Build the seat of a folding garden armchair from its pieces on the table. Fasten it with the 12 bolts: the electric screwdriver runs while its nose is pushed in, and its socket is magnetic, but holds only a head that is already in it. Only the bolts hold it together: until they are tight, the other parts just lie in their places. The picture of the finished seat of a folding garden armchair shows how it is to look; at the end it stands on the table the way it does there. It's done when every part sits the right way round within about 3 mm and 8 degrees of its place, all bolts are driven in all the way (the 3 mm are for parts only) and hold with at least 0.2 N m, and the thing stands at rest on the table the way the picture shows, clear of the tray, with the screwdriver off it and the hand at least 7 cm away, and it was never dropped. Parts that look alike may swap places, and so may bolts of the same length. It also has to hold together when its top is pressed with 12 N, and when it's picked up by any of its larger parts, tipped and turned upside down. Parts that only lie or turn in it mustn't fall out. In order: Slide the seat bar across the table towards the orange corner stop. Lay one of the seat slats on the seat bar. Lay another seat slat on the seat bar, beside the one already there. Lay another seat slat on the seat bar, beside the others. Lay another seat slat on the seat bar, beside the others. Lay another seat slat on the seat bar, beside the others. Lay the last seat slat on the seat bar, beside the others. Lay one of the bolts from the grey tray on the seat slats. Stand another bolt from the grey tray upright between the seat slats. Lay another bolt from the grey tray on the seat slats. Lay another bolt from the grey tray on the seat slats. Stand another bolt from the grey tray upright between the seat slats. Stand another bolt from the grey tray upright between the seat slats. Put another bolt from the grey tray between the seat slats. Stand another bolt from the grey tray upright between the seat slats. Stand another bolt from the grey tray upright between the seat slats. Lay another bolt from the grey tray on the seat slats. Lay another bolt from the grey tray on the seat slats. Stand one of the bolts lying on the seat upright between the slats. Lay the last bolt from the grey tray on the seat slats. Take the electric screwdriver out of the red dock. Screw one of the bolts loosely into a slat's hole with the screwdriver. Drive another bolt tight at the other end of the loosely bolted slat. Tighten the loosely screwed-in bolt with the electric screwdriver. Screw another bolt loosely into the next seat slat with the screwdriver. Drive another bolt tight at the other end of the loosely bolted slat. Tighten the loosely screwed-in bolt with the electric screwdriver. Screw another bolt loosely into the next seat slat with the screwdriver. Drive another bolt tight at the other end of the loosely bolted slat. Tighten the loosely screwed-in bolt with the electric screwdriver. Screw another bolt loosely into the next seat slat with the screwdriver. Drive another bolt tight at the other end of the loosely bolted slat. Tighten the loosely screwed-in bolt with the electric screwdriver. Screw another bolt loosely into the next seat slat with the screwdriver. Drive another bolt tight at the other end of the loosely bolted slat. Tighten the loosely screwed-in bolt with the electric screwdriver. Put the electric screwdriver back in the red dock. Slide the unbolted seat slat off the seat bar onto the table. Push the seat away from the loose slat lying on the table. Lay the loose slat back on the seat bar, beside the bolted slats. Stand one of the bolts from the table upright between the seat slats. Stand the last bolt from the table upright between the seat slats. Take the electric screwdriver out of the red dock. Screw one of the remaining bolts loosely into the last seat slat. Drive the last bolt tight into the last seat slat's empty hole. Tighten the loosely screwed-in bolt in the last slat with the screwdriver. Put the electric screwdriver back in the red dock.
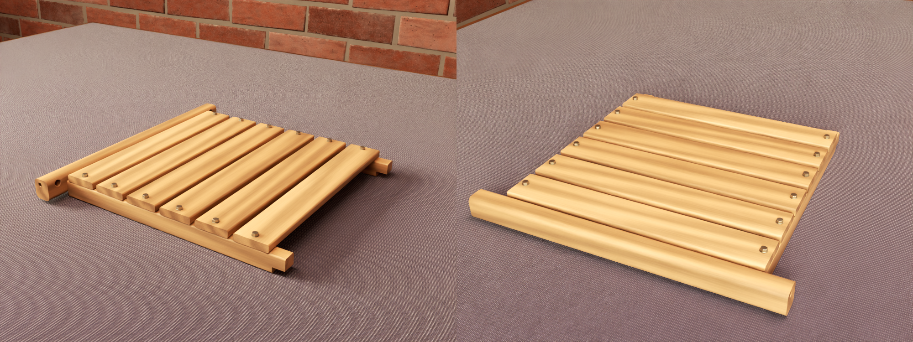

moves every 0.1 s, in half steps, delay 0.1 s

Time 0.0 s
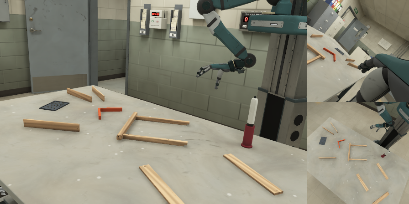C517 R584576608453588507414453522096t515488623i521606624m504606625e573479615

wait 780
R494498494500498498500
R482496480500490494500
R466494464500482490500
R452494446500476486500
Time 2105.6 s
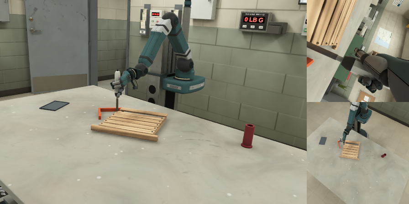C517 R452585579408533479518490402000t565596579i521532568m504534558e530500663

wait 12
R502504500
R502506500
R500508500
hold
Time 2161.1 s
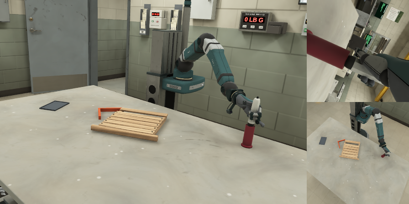C517 R608591503463532413590489458000t564596579i521545583m505549581e582525631

Ri501513498m500509505
Ri501511496
R498504498t496501502i501517506m500515513
Rt493502501i501518506m500515514
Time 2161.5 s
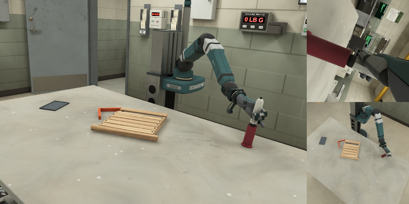C517 R608591503463532413590489458000t567595579i522556587m505562589e582525631

Ri501518506m500514512
Rt494501501i501511502m500508508
Rt501499501i501513508m500513508
Rt504497500i500506508m500508507
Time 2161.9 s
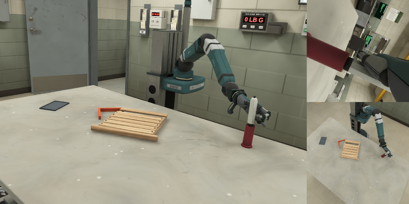C517 R609591503463533413590489458000t560597580i523575595m505578605e582525631

Rt505497500i500502506m500504504
Rt504498500i499499504
R504498504t503499500
R514494512500498500500
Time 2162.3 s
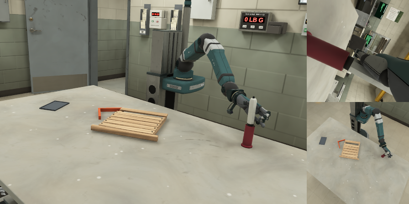C517 R609591503463533413590489458000t565595580i523580604m505585611e582525631

R530488524500494500500t501500499
R548482538500492500500t499501499
R558476550500490500500
R562472560500488500500
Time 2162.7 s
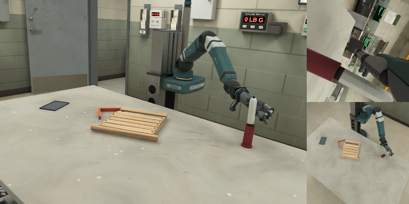C517 R616588509467533411592489462000t566595580i523580605m505584611e584521634

R558470566500488500500
R546470566500490500500
R534474560500492500500
R520480544
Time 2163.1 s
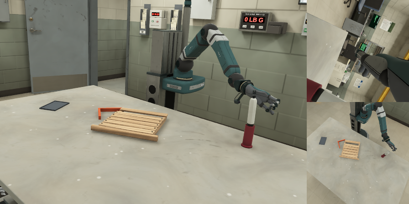C517 R627582522474532409594489469000t565595580i523580605m505584611e587512642

R510488528502496500500
hold
R500498502500500500500
hold
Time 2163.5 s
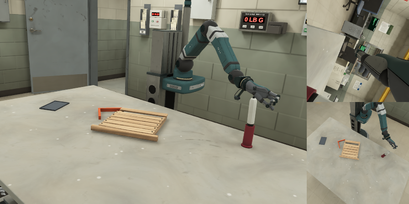C517 R629580527476533409595489471000t565595580i523580605m505584611e587508646

R500500500
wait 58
Rt506491506i499503506m500496499
Rt511465523i497510516m500481493
Rt496434539i494519518m500468481
Rt460413539i494520512m501466470
Rt446425523i497513504m500478473
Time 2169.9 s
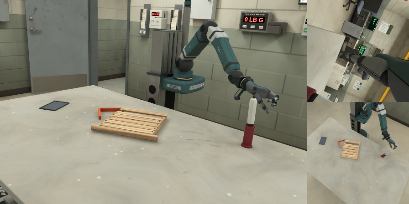C517 R629580527476533409595489471012t572551610i519597623m506559599e587508646

Rt456453506i497505500m501489485
Rt479477497m501498493
Rt488491498m501499496
hold
